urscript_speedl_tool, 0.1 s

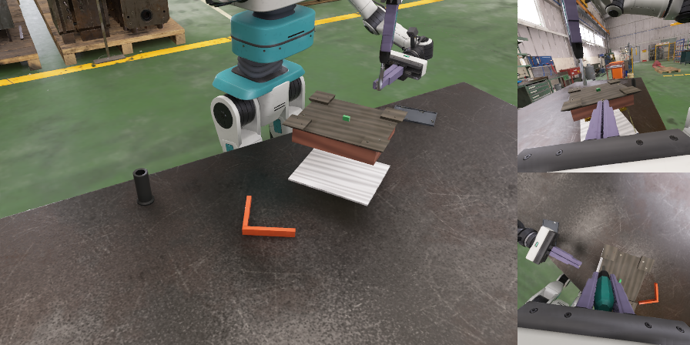R 328 426 1133, 2 100 -1, -35 0 -94, 27. L 352 587 1233, -69 14 -71, -72 0 69, 2. Base. Camera 802, 0 59 81, 100 0 0

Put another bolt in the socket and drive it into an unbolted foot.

speedl(in_tool([-0.066, -0.184, -0.021, -0.04, 0.01, 0.84]), a=5) # right
rq_move(255) # right
speedl(in_tool([0.000, 0.000, 0.000, 0.00, 0.00, 0.00]), a=5) # left
rq_move(255) # left
set_base([0.000, 0.000, 0.00])
